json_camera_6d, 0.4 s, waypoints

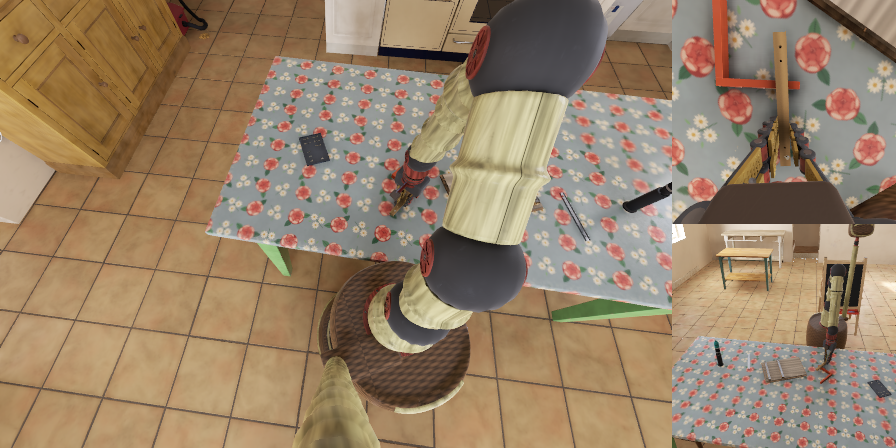R 241 -85 938, 7 33 94, 74 62 -27, 16. Base. Camera 1623, 0 -40 -91
{"arm": {"position": [0.241, -0.085, 0.938], "rotation": [0.675, -0.710, 0.202, 0.735, 0.622, -0.269], "gripper": 0.016}, "base": [0.000, 0.000, 0.000]}

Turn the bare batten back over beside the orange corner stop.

{"arm": {"position": [0.239, -0.086, 0.937], "rotation": [0.678, -0.716, 0.166, 0.730, 0.628, -0.271], "gripper": 0.007}, "base": [0.000, 0.000, 0.000]}
